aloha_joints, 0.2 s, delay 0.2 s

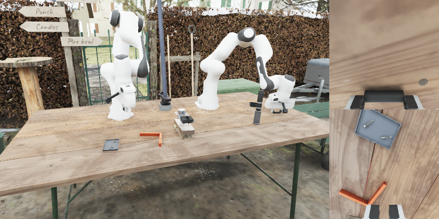R joints -41 -21 45 160 24 38 57, 429 -361 188, 0 0 -100, -97 -26 0, 12. L joints 88 -38 -143 125 -59 45 -27, 346 780 24, -26 9 -96, -32 -95 0, 49. Camera 1521 -467 575, -90 27 -34, 29 96 0
[1.539, -0.664, -2.492, 2.183, -1.037, 0.783, -0.478, 0.61, -0.709, -0.372, 0.778, 2.789, 0.422, 0.672, 1.003, 0.14]

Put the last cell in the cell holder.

[1.470, -0.580, -2.359, 2.215, -0.941, 0.841, -0.666, 0.58, -0.709, -0.372, 0.777, 2.789, 0.423, 0.672, 1.002, 0.14]
